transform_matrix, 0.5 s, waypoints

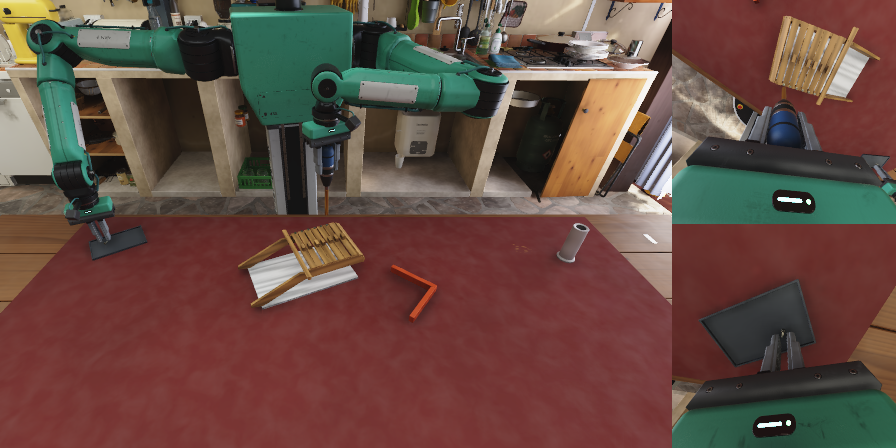R 211 -627 25, -1 0 -100, 16 -99 0, 10. L 393 23 271, 0 -1 -100, 29 -96 0, 36. Base. Camera 1194 -165 700, -77 21 -60, 25 97 1
right matrix: 0.986 0.164 -0.007 0.211 0.164 -0.986 0.002 -0.627 -0.007 -0.003 -1.000 0.025; gripper: 0.010
left matrix: 0.958 0.286 -0.005 0.393 0.286 -0.958 -0.007 0.023 -0.006 0.005 -1.000 0.271; gripper: 0.036
base: 0.000 0.000 0.000

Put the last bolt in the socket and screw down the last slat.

right matrix: 0.979 -0.202 -0.007 0.209 -0.201 -0.979 0.003 -0.624 -0.007 -0.001 -1.000 0.017
left matrix: 0.958 0.287 -0.005 0.393 0.287 -0.958 -0.007 0.023 -0.007 0.005 -1.000 0.272; gripper: 0.026
